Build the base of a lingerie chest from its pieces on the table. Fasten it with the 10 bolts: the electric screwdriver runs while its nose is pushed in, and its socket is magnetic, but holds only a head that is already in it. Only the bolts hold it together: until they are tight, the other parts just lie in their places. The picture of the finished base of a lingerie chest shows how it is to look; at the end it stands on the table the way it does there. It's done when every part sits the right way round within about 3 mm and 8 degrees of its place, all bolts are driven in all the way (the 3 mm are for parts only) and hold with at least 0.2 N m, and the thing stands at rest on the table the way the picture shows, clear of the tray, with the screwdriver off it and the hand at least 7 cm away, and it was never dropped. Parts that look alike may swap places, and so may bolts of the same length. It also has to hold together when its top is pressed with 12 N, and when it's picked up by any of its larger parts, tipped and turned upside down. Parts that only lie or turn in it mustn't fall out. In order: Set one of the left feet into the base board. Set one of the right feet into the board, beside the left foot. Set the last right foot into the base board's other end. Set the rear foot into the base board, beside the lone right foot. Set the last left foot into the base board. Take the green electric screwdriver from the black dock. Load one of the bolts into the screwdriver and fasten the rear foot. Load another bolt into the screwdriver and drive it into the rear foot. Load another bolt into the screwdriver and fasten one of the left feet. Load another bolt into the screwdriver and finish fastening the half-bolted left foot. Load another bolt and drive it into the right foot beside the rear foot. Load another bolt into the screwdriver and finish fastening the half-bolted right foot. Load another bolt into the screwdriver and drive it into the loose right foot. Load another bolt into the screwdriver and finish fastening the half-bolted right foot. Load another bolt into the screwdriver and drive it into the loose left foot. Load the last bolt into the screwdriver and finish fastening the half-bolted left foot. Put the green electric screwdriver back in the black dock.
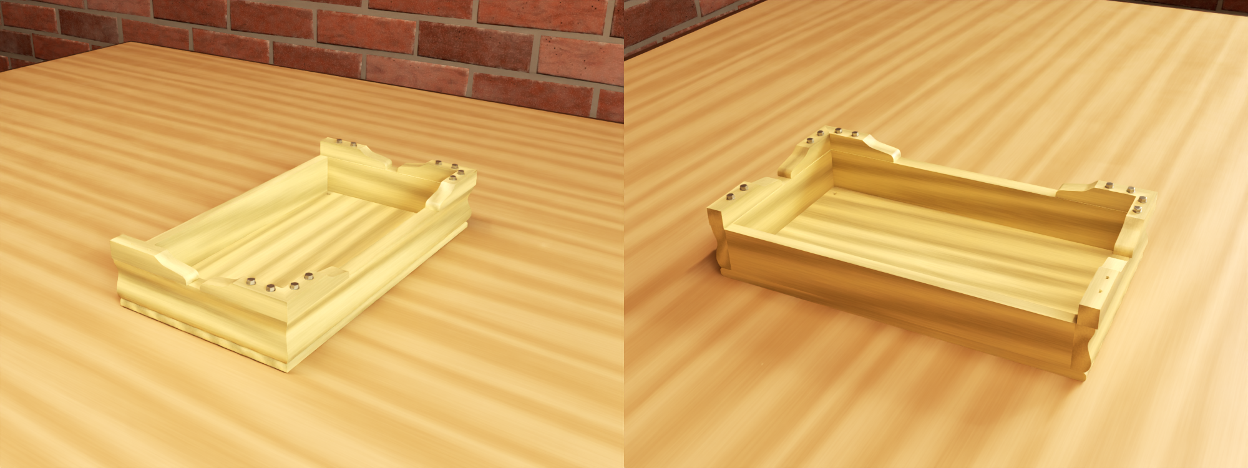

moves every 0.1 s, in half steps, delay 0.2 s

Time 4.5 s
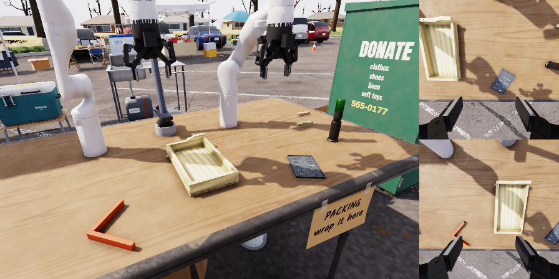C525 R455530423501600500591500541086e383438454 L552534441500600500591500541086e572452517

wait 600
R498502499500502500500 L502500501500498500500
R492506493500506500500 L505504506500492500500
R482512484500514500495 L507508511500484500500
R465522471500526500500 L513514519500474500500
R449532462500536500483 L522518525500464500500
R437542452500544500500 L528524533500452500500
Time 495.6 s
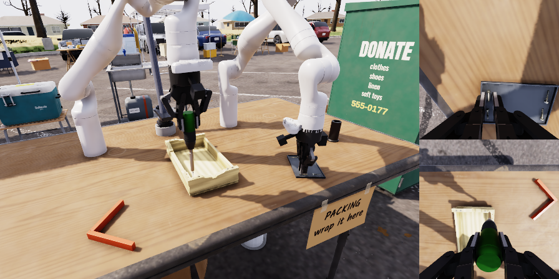C525 R483555392499600503409500459033e447471459 L574606414500600502504498600012e556472467

R500500500 L500504500498498499500
R500502500 L501506498
R500504500 L502508501498500501500
L502510501498500501500
R500502500 L501508504
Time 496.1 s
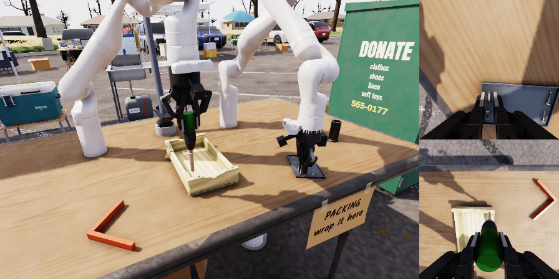C525 R483555392499600503409500459033e447471459 L574607414501600501503499600012e556472467

L499502504
R500500500 L500500508
R500500500 L501500511
R500502500 L503500511
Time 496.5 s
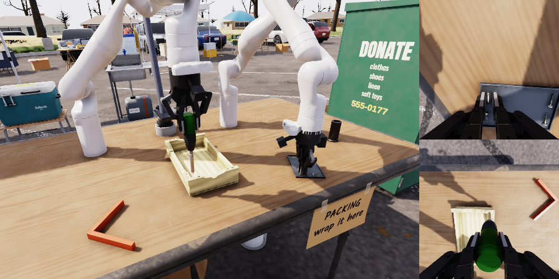C525 R483556392499600503409500459033e447471459 L574608414500600500503500600012e557472467

L501500511
R500500500 L501500511
L501500511
L501500511
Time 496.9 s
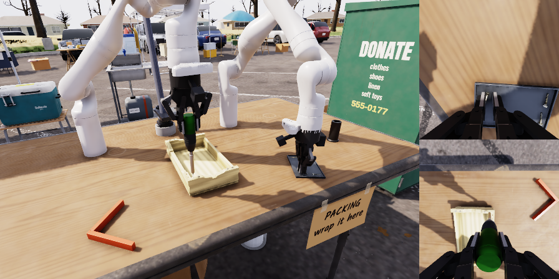C525 R483557392499600503409500459033e447471459 L574608417500600500503500600012e558471468

L500500508
L498500506
L501498502
L502494501500502500500
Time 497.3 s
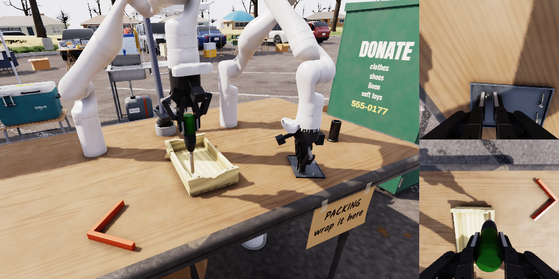C525 R483557392499600503409500459033e447471459 L574608419500600500503500600012e558470470

L502490499500508500500
L503490497500518500500
L504494495500528500503
L506498493500534500500
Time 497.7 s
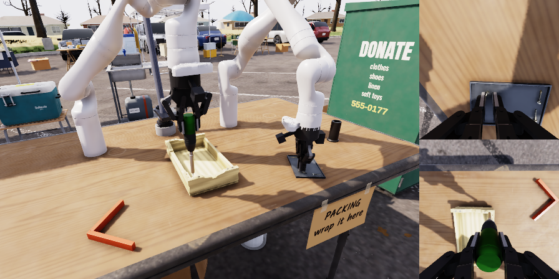C525 R483557392499600503409500459033e447471459 L574606419500600500507500600012e558470470

L509500492500536500500e510506501
L509498492500536500497
L508498494500534500500
L506500495500528500500
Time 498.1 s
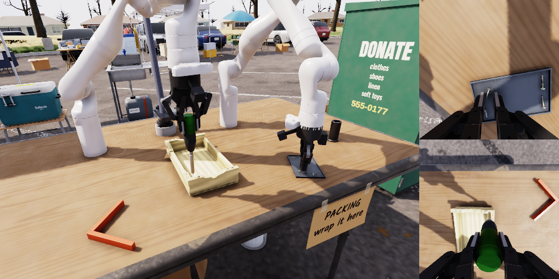C525 R483557392499600503409500459033e447471459 L576606418500600499532501595015e561470471

L504500495500520500500
L501498496500512500500
hold
hold
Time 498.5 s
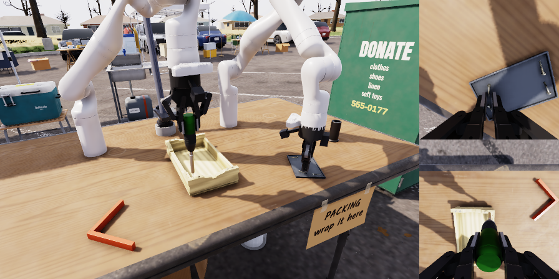C525 R483557392499600503409500459033e447471459 L577605416500600499549500587009e563471472

hold
hold
hold
hold
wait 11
